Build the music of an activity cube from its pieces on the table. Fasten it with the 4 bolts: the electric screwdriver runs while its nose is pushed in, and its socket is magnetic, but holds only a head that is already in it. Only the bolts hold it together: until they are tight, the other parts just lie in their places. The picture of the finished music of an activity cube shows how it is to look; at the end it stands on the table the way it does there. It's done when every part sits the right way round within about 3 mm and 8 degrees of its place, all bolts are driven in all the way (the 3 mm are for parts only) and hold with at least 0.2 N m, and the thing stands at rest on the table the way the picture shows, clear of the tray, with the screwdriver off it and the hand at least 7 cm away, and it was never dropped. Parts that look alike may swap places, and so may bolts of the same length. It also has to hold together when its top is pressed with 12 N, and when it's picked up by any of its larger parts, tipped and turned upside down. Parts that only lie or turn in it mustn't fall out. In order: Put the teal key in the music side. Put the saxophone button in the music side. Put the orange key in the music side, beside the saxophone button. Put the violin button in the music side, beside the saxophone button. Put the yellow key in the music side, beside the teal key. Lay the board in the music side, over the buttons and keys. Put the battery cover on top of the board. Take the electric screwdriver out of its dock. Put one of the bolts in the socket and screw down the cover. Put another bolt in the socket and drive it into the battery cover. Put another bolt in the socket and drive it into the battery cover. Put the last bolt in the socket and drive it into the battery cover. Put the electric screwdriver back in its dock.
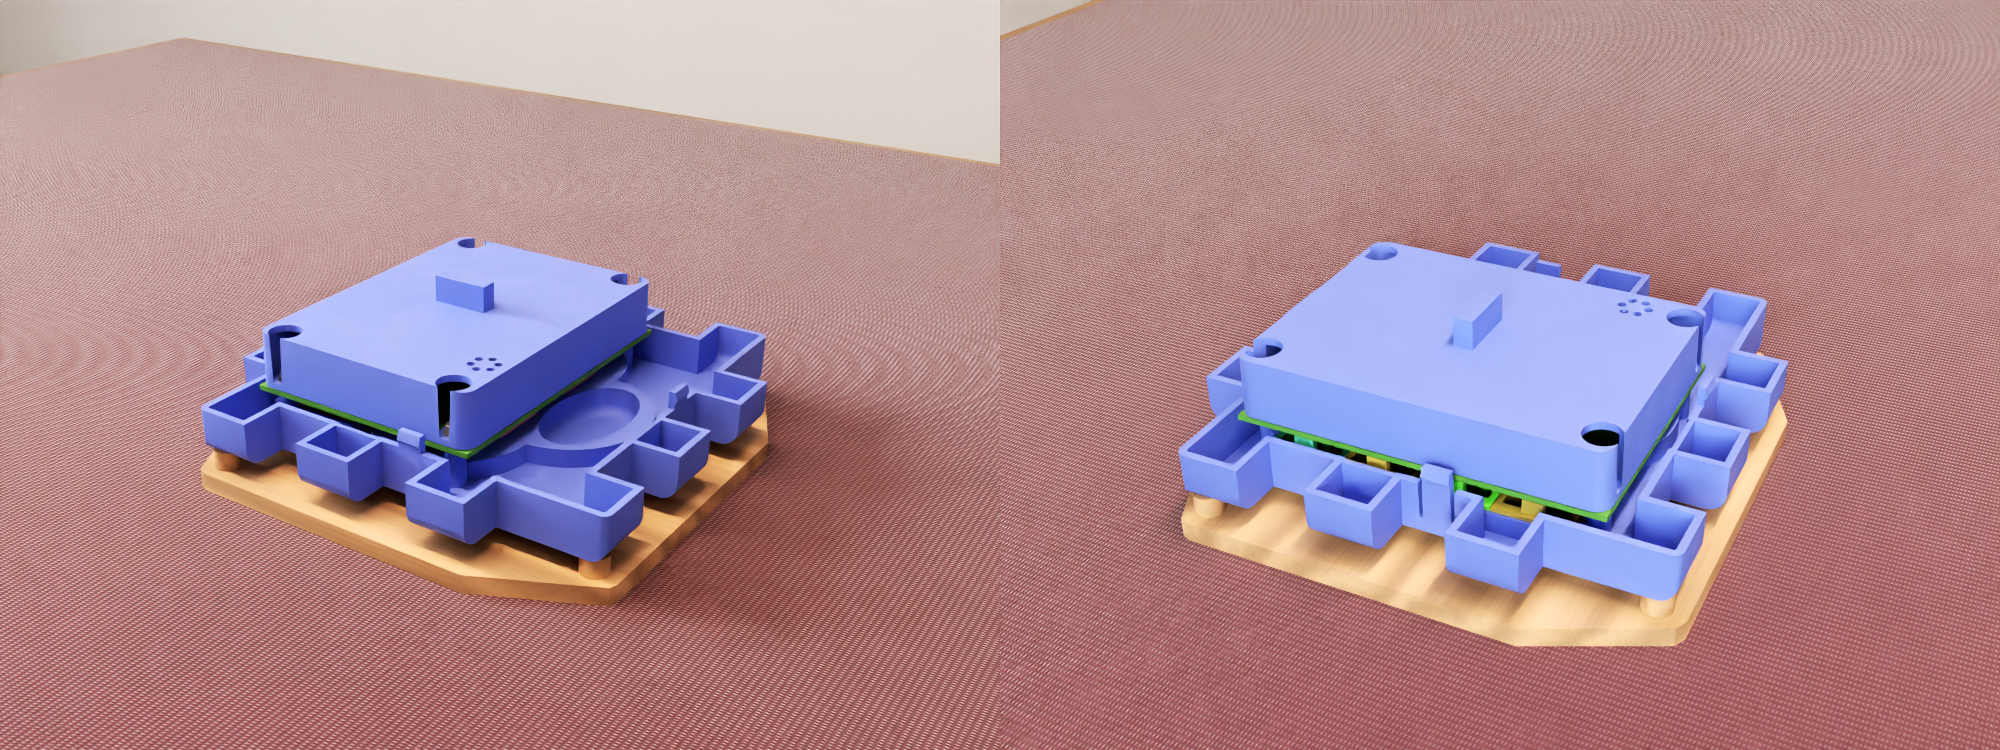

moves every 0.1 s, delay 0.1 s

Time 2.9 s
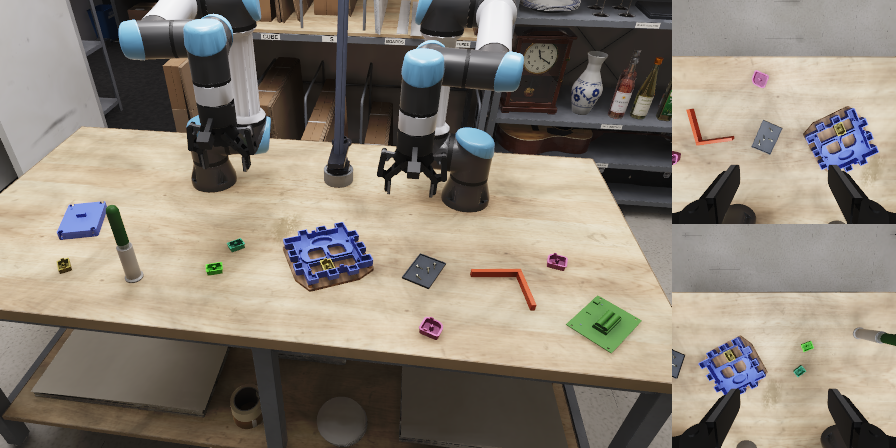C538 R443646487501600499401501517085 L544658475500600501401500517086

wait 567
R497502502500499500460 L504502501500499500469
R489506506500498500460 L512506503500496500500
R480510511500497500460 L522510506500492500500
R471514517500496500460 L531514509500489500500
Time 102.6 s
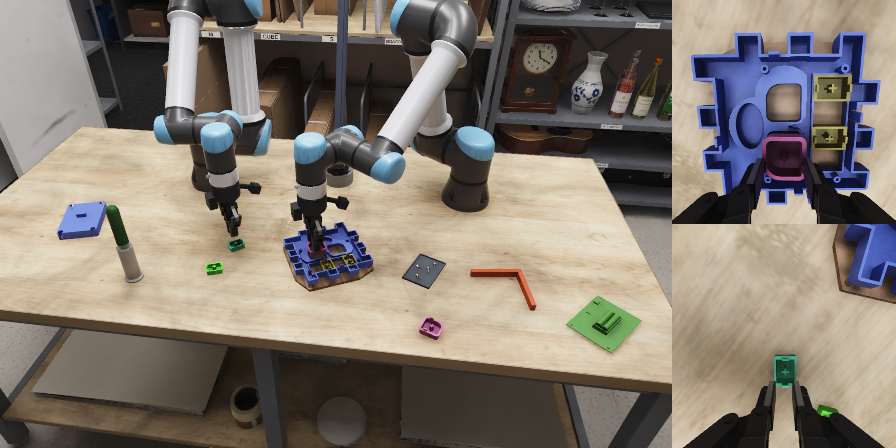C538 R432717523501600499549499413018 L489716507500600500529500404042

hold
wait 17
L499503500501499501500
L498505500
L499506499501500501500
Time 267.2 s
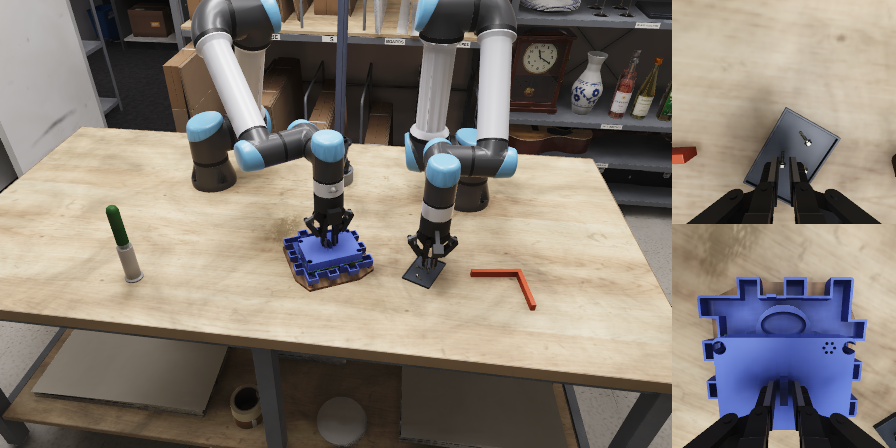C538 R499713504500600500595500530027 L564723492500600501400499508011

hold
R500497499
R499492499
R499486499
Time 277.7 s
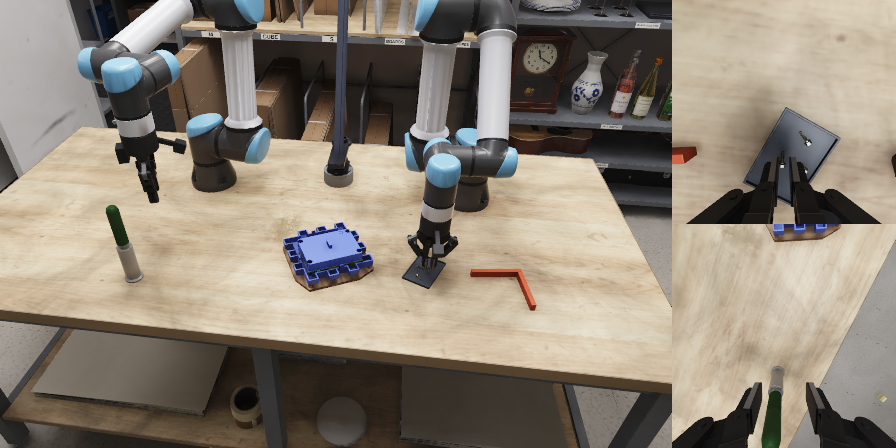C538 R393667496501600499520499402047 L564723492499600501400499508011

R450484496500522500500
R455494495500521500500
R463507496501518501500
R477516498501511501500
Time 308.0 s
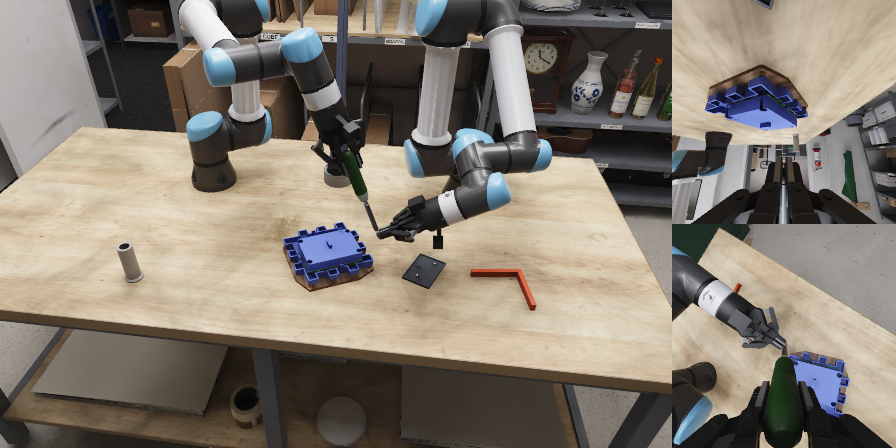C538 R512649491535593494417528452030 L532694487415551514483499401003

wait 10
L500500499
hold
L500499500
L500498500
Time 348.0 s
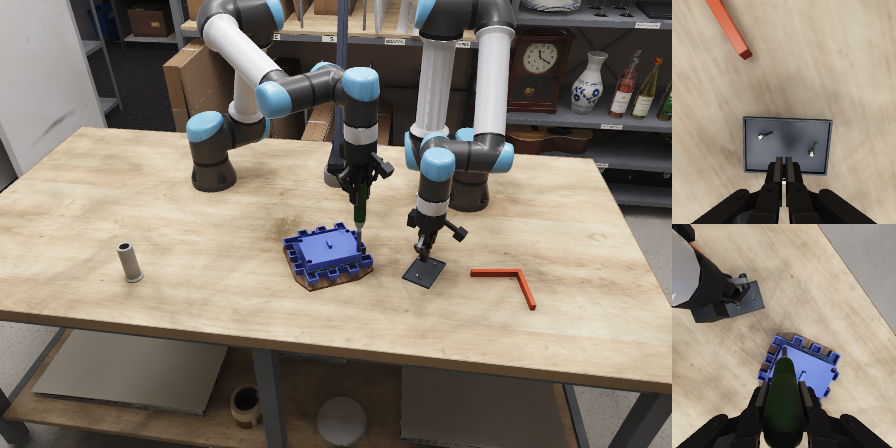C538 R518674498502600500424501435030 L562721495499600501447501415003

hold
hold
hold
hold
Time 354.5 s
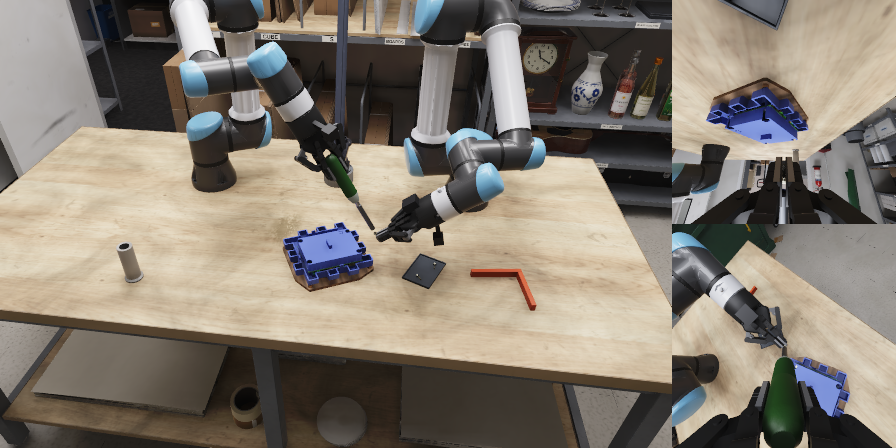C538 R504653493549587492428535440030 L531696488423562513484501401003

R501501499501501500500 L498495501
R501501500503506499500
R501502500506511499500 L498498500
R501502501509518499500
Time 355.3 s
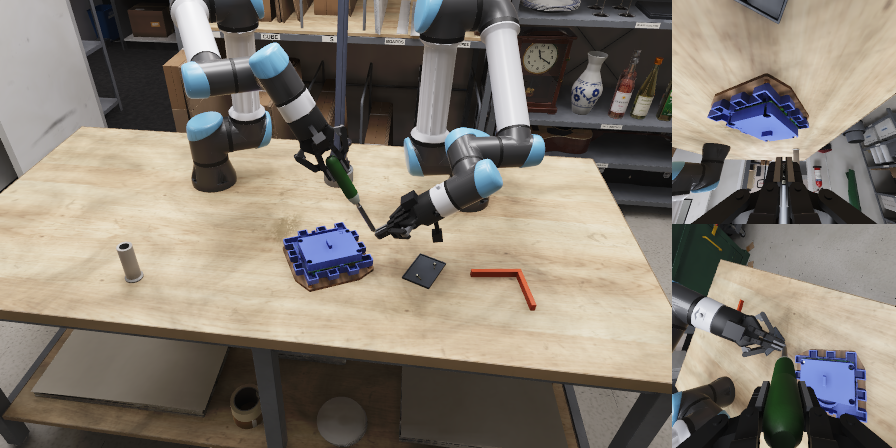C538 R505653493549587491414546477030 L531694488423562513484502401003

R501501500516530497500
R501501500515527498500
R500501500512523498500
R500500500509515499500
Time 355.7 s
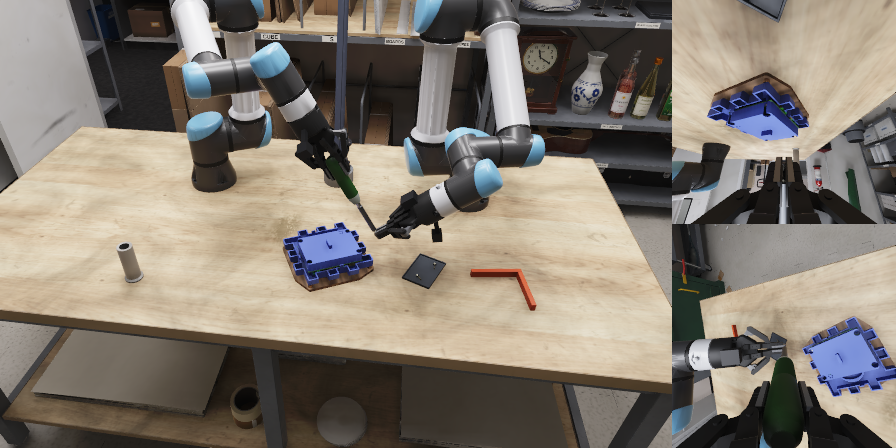C538 R505653493549587490417550525030 L531694488423562513484501401003

R500499500504507500500
R500500500500499500500
R499500500496493501500
R500500500495490501500
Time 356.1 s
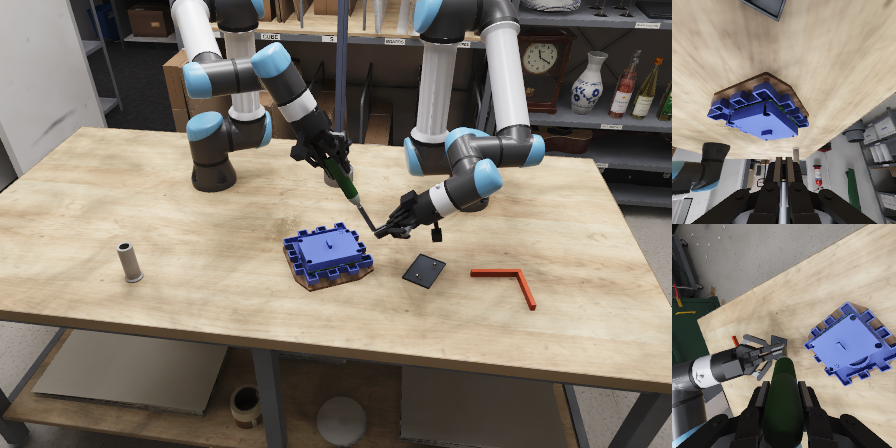C538 R505653493548587490422548539030 L531694488423562513484501401003

R500500500495490501500
hold
R500499500499498500500
hold
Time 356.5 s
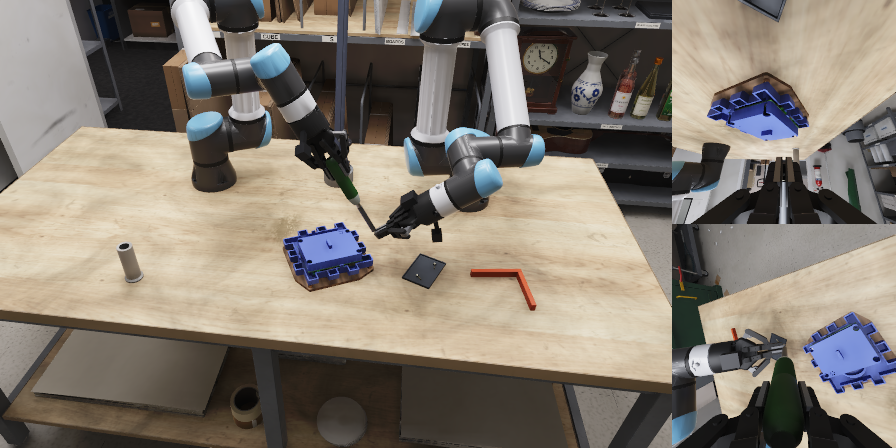C538 R505653493549587490417549527030 L531694488423562513484501401003

hold
R500500500
hold
L500500500
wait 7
L500500500500500500514
L500500500500500500505
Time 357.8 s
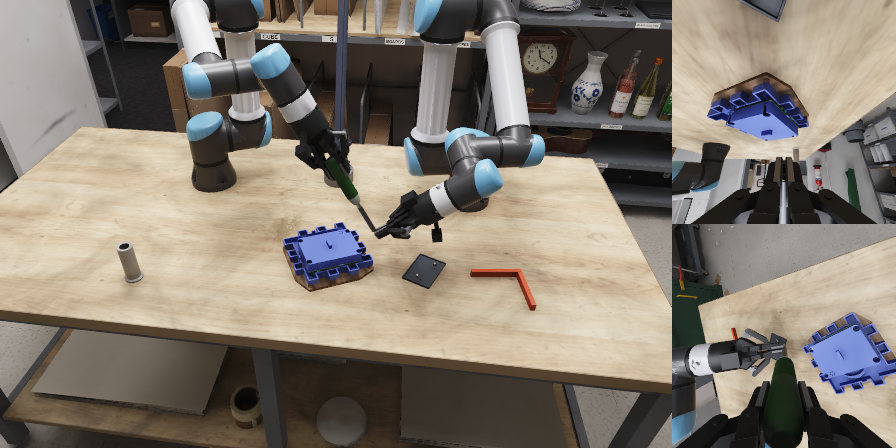C538 R505653493549587490417549526030 L531694488423562513484501401003

hold
hold
L502499500
L506496499
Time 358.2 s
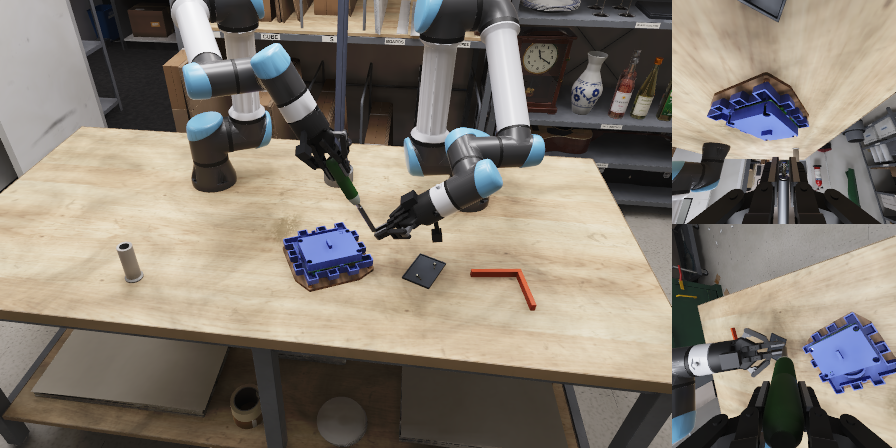C538 R505654493548587491417549526030 L531694488423562513484501401011

L510492497
L512490497
L510491499
L505495500
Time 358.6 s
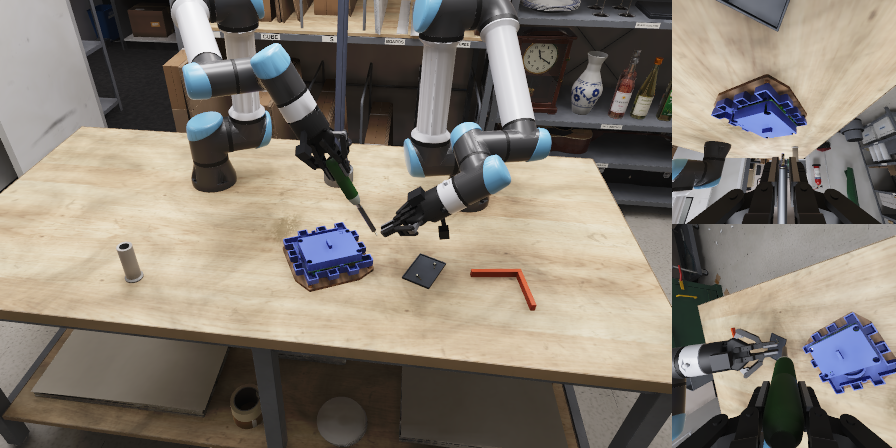C538 R505654493548587490417549526030 L535691487422562513484501401011

hold
L500500500
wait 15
R498499501500500501500 L501500500
R492500505501500504500 L504503500496503496500
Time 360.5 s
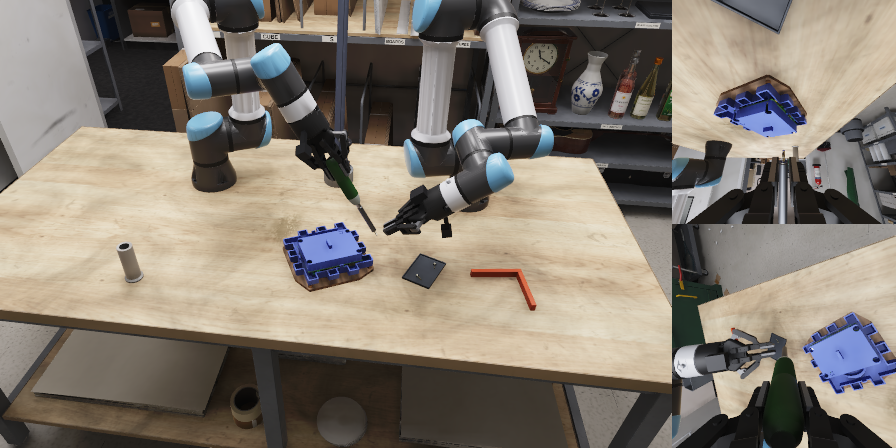C538 R505653493548587490417549526030 L536690487423562513484501401011

R484502510501500508500 L509507499492506491500
R474505517501500514500 L513512498488510486500
R466507523502500518500 L517516498485514481500
R461507525503500521500 L520518498484517478500
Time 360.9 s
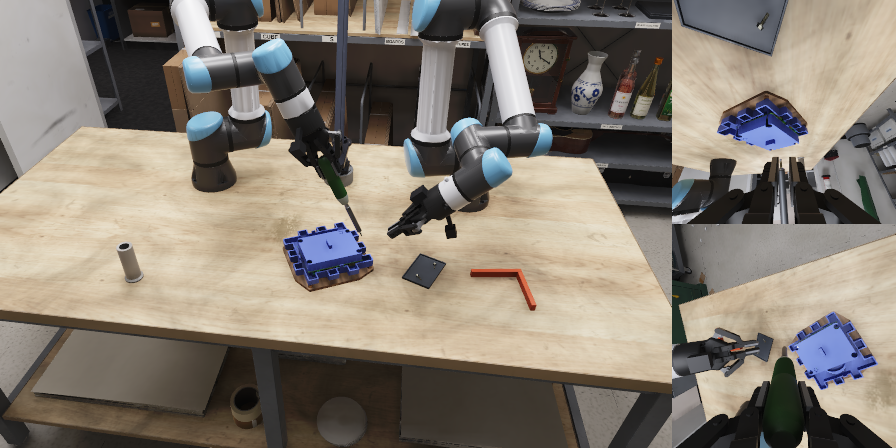C538 R498655497537593492411538527030 L539693487431572512475493403011

R460508524503500523500 L521519499484519477500
R467513519503501519500 L521519499486520477500
R475517515502501514500 L522519499488521476500
R487519509501500508500 L522522499490522475500
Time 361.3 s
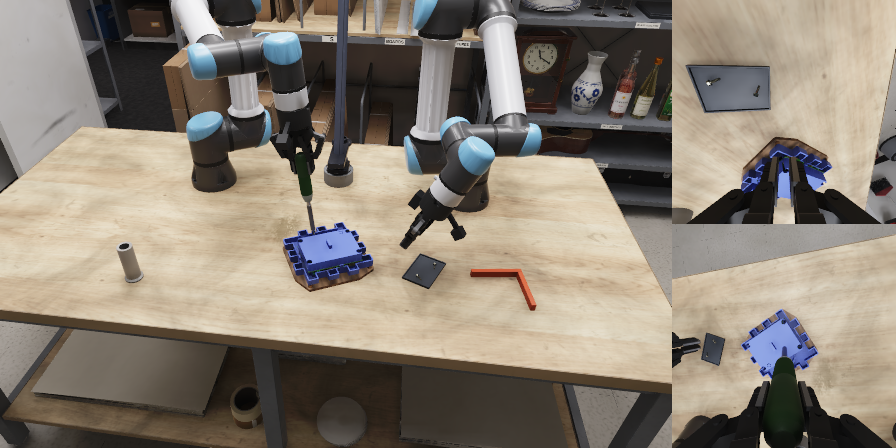C538 R483660507508600496405509529030 L548701486460592508445483418011

R496516504 L521525499492521476500
R499510500501500501500 L517531499495517481500
L512535499497512486500
R500500500 L507533500498506492500
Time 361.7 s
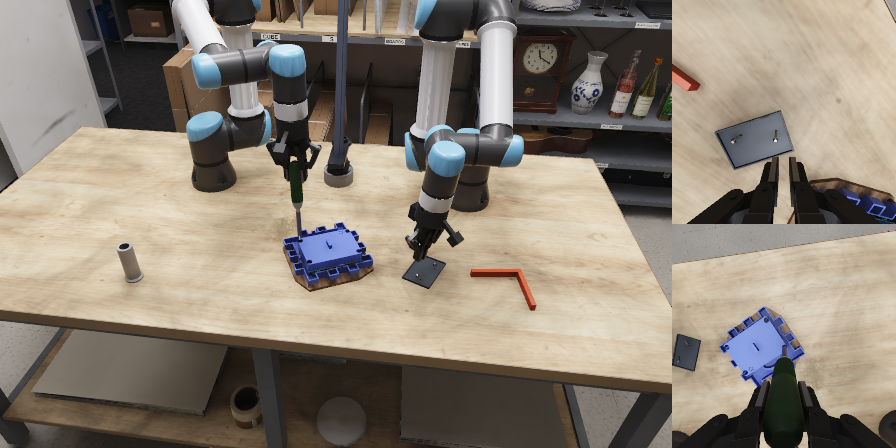C538 R479666510501600498404502529030 L557712485493600503420496440011

L503526501
L501514500
hold
hold
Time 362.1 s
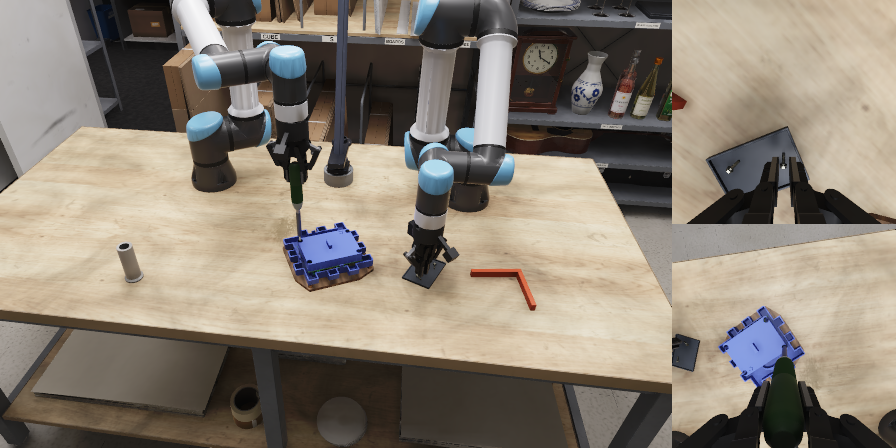C538 R479667510501600498404502529030 L559723485499600501417500445011

hold
hold
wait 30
R500500501
R500502501
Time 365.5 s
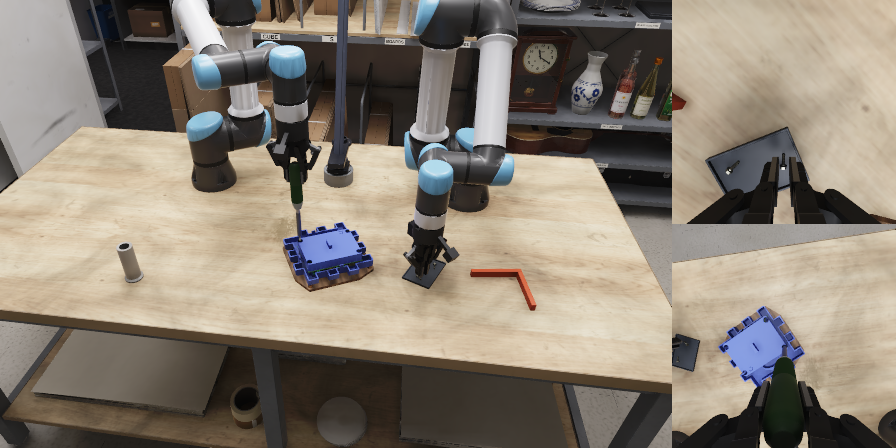C538 R479667510501600498404502529030 L559723485500600501417500444011

R500504501
R500504500
R501503500
R501504500
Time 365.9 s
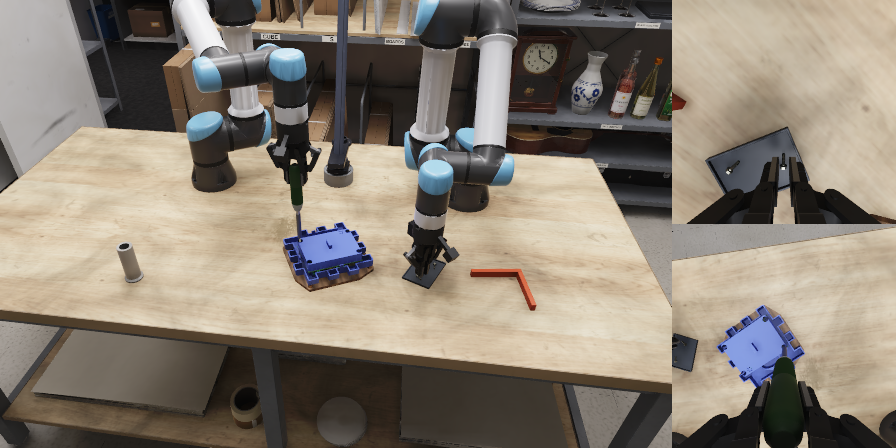C538 R479668510501600498404502529030 L559723485500600501417500444011

R500505500
R499505500
R499505500
R500505500
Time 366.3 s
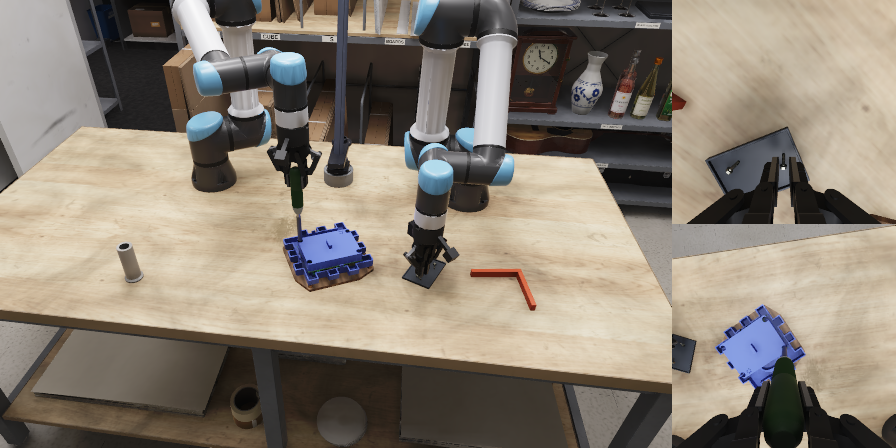C538 R479671510501600498404502529030 L559723485500600501417500444011

R500504499
R500503500
R500499500
hold
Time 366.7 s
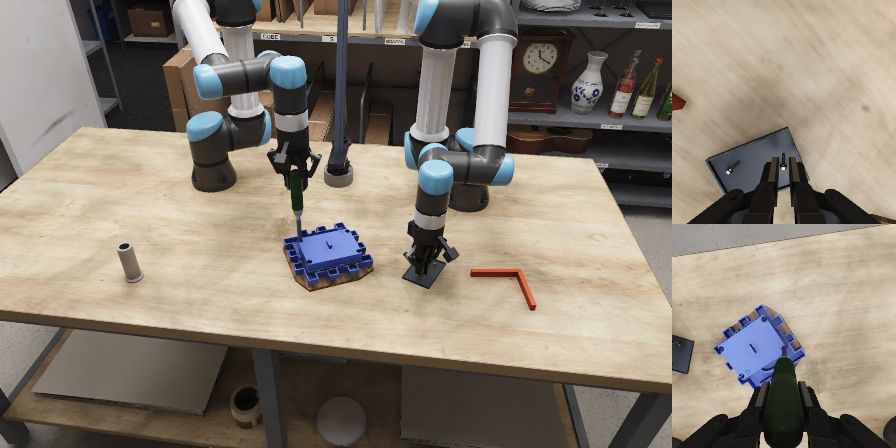C538 R479672510501600498404502529030 L559723485500600501417500444011

hold
hold
hold
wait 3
R500495500
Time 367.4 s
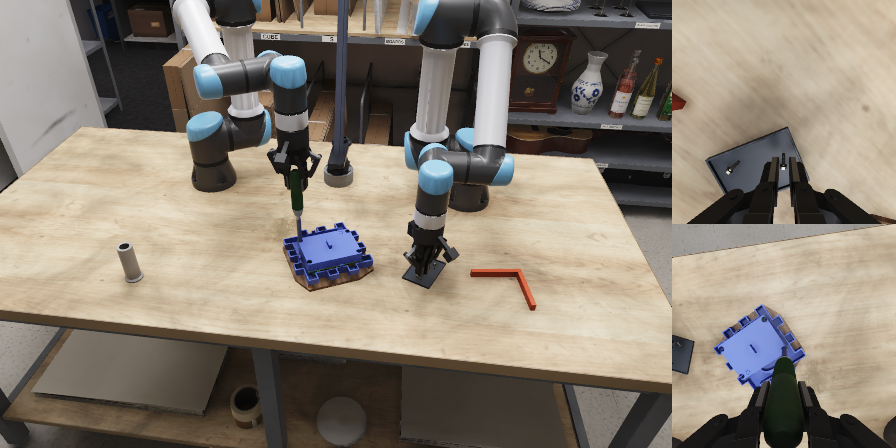C538 R479672510501600498404502529030 L559723485500600501417500444011

R500492500
R500493500
hold
R500499501
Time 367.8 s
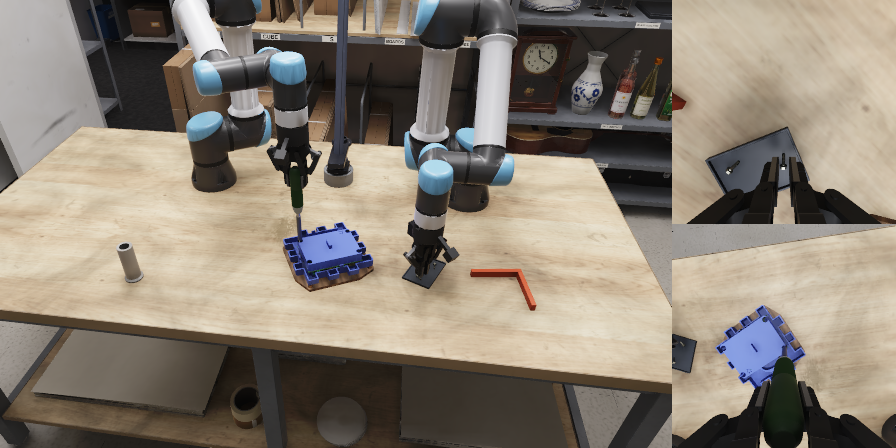C538 R479670510501600498404502529030 L559723485500600501417500444011

hold
hold
hold
hold
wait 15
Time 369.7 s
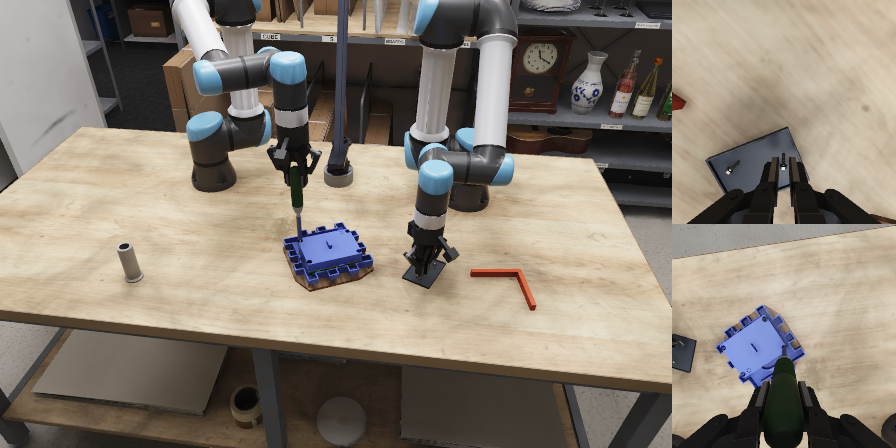C538 R479670510501600498404502529030 L559723485500600501417500444011

hold
hold
hold
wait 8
R501501499
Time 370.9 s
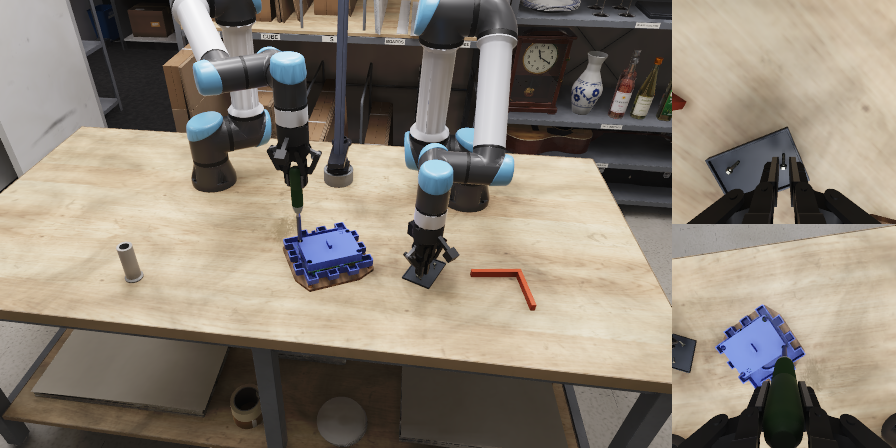C538 R479670510501600498404502529030 L559723485500600501417500444011

R501503499
R500505500
R500505501
R500505500
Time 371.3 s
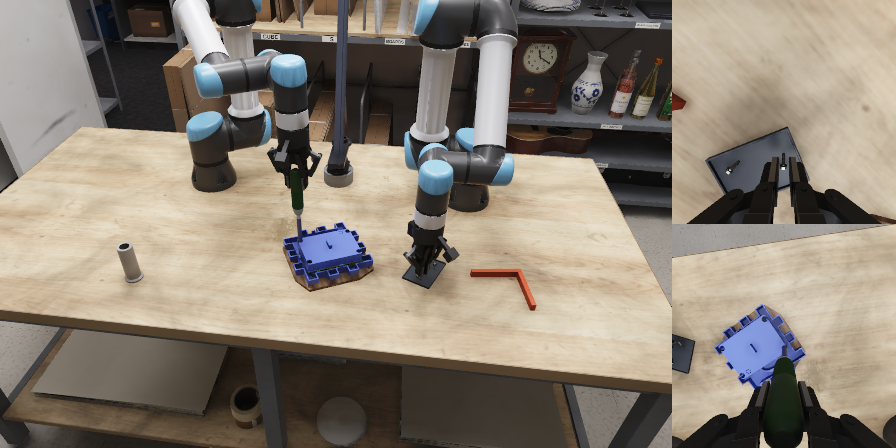C538 R479672510501600498404501529030 L559723485500600501417500444011

R501504500
R500504500
R500505499
R500499500
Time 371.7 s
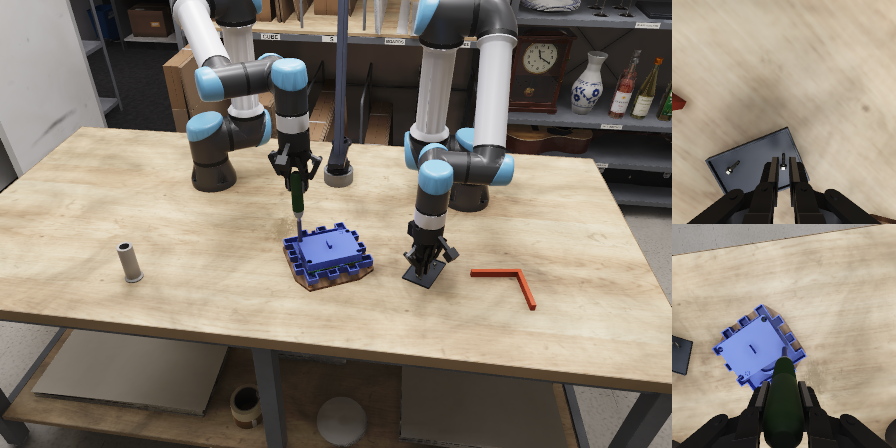C538 R479674510501600498404501529030 L559723485500600501417500444011

R500498500
hold
hold
hold
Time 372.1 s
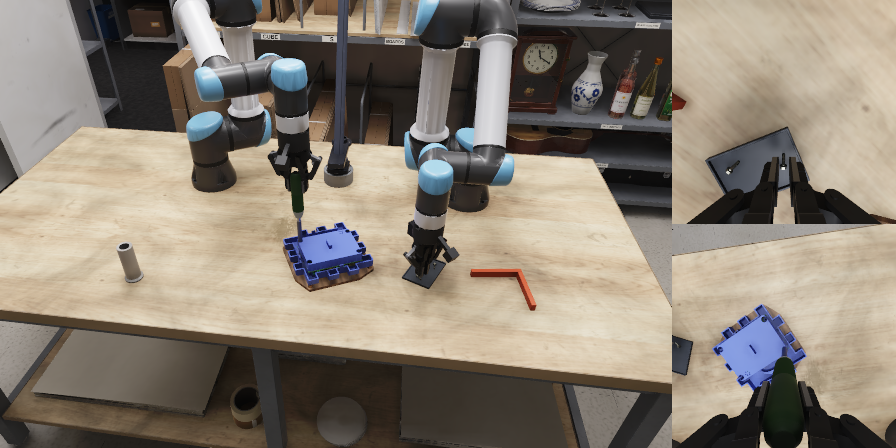C538 R479674510501600498404501529030 L559723485500600501417500444011

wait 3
R500501499
R500504499
R500506500
R500506500
hold
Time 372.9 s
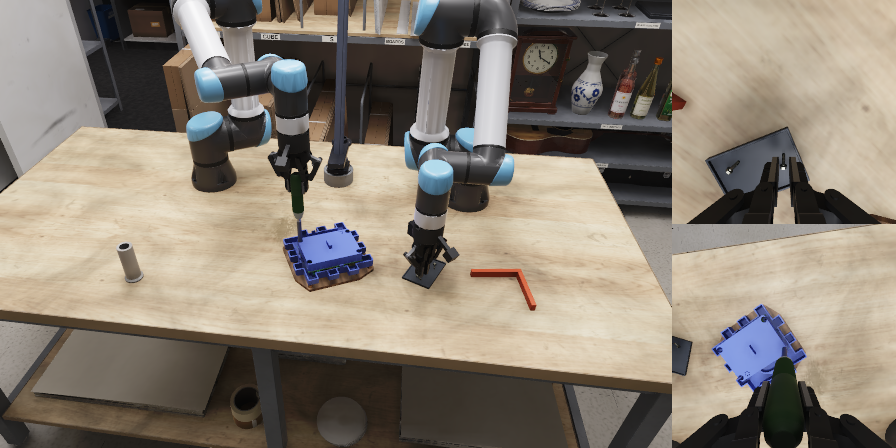C538 R479675510501600498404501529030 L559723485500600501417500444011

R500502500
R500504500
R500504500
hold
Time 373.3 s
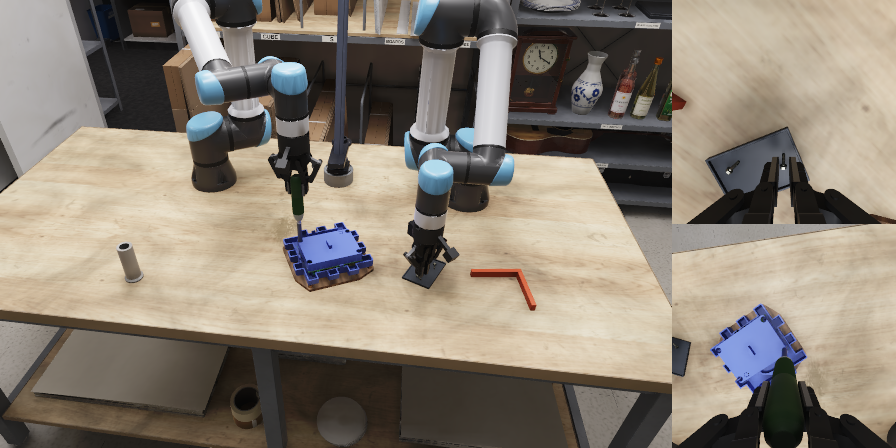C538 R479676510501600498404501529030 L559723485500600501417500444011

R500504500
R500504500
R500504500
R500504500
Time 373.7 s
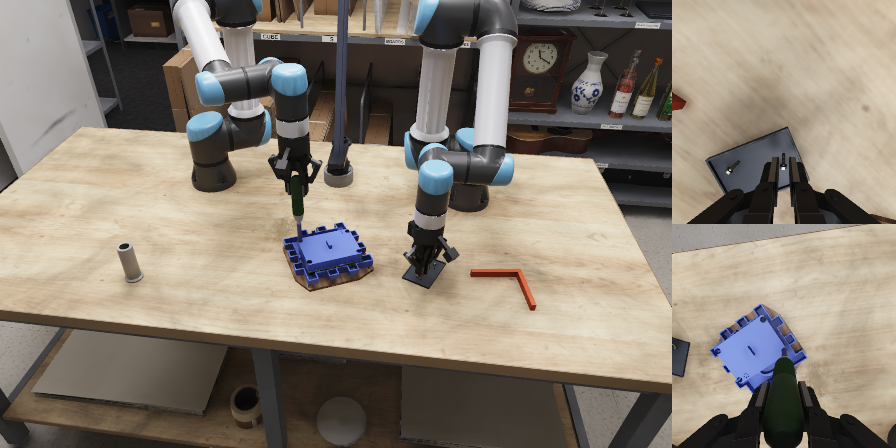C538 R479676510501600498404501529030 L559723485500600501417500444011

R500505500
hold
R500504500
hold
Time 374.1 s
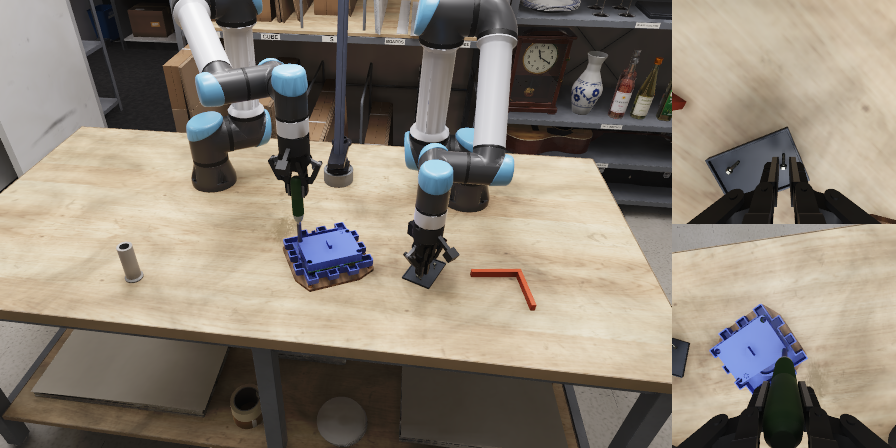C538 R479677510501600498404501529030 L559723485500600501417500444011

R500505501
R500505501
hold
R500505500
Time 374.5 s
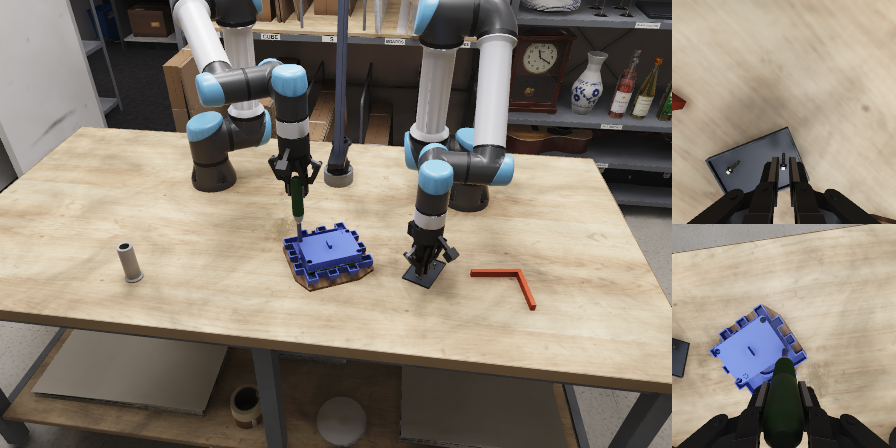C538 R479677510501600498404501529030 L559723485500600501417500444011

hold
hold
hold
R500505501
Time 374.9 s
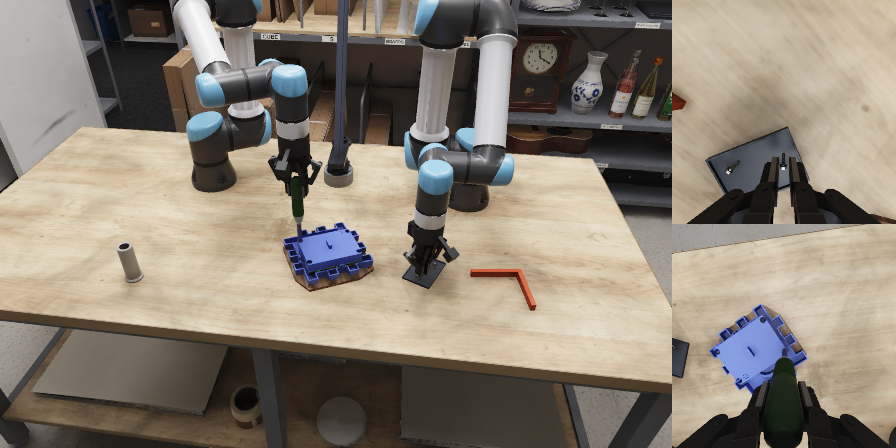C538 R479677510501600498404501529030 L559723485500600501417500444011

hold
R500505500
hold
hold
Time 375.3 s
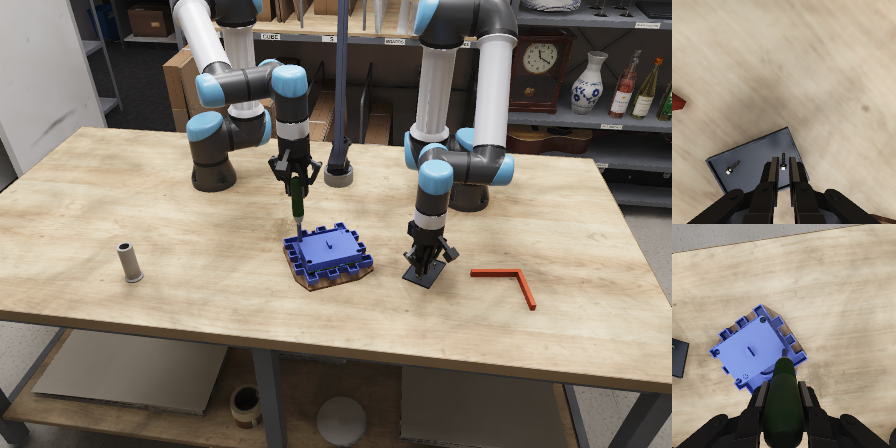C538 R479677510501600498404501529030 L559723485500600501417500444011

R501505501
hold
R500505501
hold
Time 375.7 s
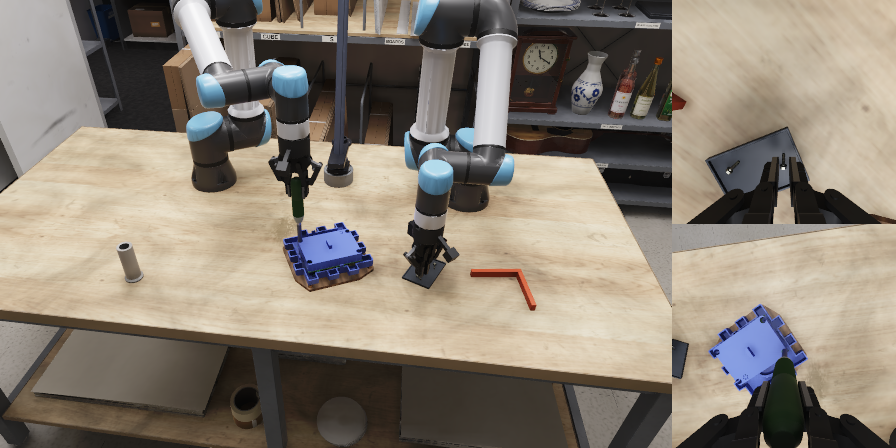C538 R480678510500600498404501529030 L559723485500600501417500444011

R500505501
hold
R500505500
R500506500
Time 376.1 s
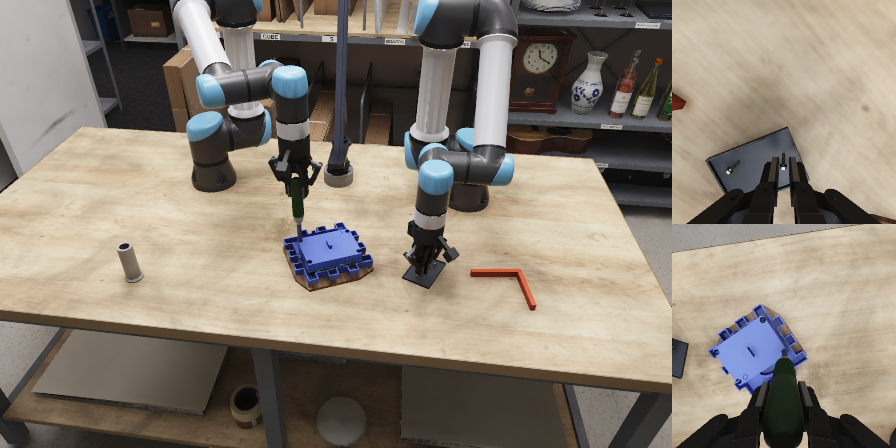C538 R479678510501600498404501529030 L559723485500600501417500444011

hold
R500505501
hold
hold
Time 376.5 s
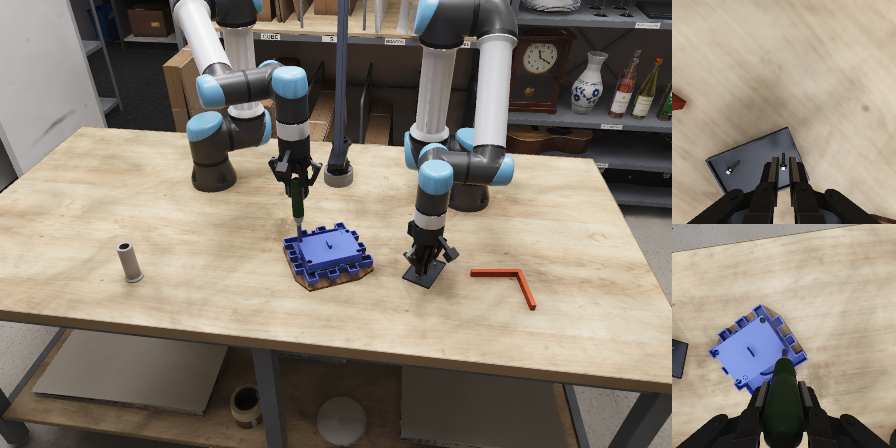C538 R479678509501600498404501529030 L559723485500600501417500444011

R500505501
hold
R500505501
hold
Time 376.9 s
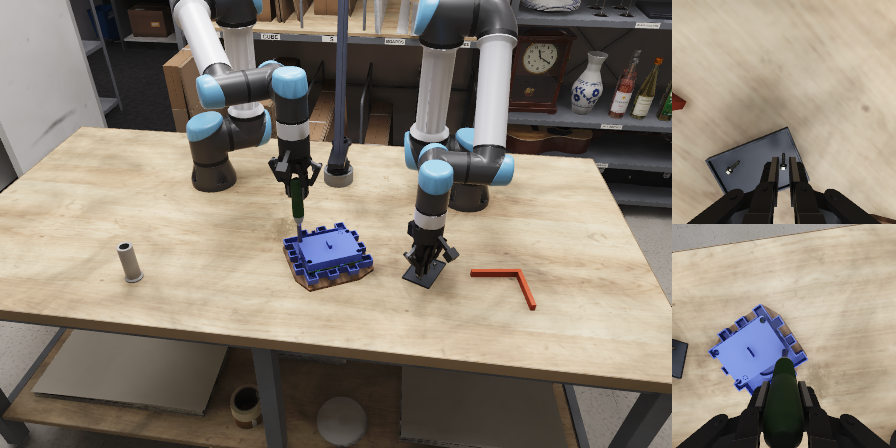C538 R479678510501600498404501529030 L559723485500600501417500444011

R500506500
hold
hold
R500505501
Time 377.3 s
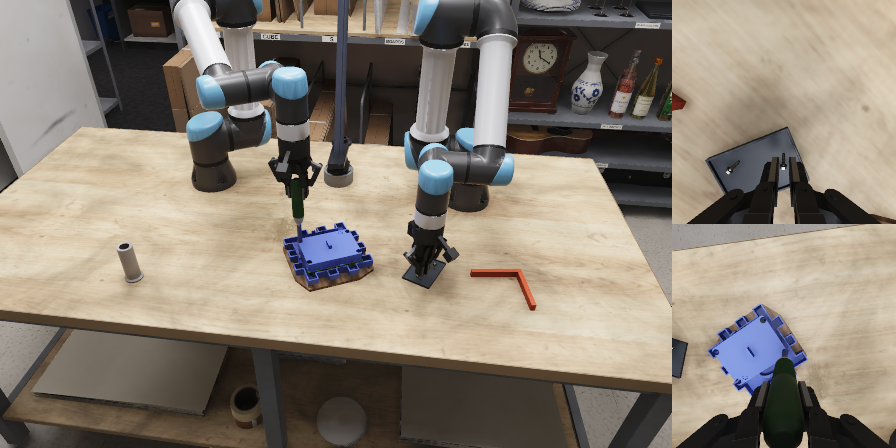C538 R479678509501600498404501528030 L559723485500600501417500444011

hold
hold
hold
R500504500501498499500
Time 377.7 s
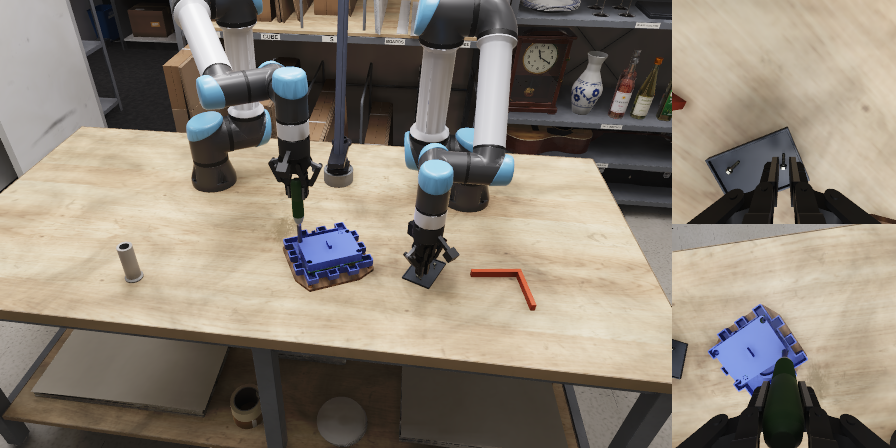C538 R479678510501600498404501529030 L559723485500600501417500444011

R501502500501495499500
R501495500500495500500
R500487501
R499488500500500499500
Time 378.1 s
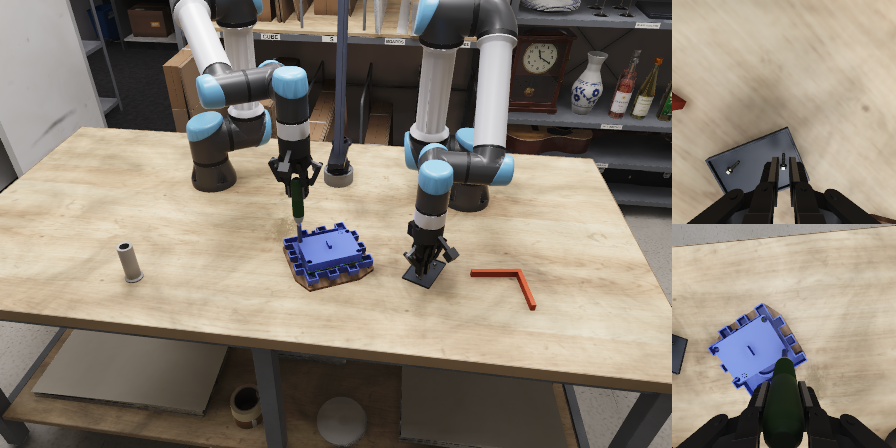C538 R480677509500600498403501524030 L559723485500600501417500444011

hold
hold
hold
hold
